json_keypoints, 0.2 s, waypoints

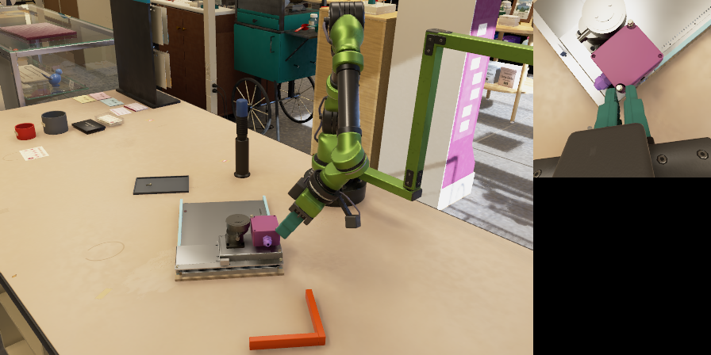R 332 152 86, 24 -50 -83, -90 -43 -1, 10. Camera 991 820 658, -60 -67 -44, -75 66 2
{"arm": {"points": [302.3, 212.7, 185.5, 345.1, 158.9, 86.0, 317.9, 146.1, 85.7]}}

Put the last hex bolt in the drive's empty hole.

{"arm": {"points": [302.0, 212.5, 203.5, 345.2, 158.8, 104.1, 317.8, 146.2, 103.6]}}
